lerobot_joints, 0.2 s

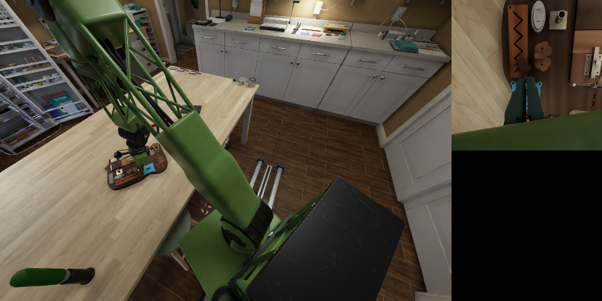R joints -14 36 135 77 18 -154, 605 212 25, 0 31 -95, 100 5 2, 5. Torso joints 555. Base. Camera -2 145 710, 48 -41 -78, -65 -76 0
{"j1.pos": -14.1, "j2.pos": 36.4, "j3.pos": 134.9, "j4.pos": 76.6, "j5.pos": 17.9, "j6.pos": -154.2, "grip.pos": 5, "t1.pos": 555.0, "forward.pos": 0.0, "left.pos": 0.0, "turn_left.pos": 0.0}

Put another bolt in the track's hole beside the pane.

{"j1.pos": -14.1, "j2.pos": 36.5, "j3.pos": 135.0, "j4.pos": 77.1, "j5.pos": 17.9, "j6.pos": -154.7, "grip.pos": 0, "t1.pos": 555.0, "forward.pos": 0.0, "left.pos": 0.1, "turn_left.pos": 0.0}
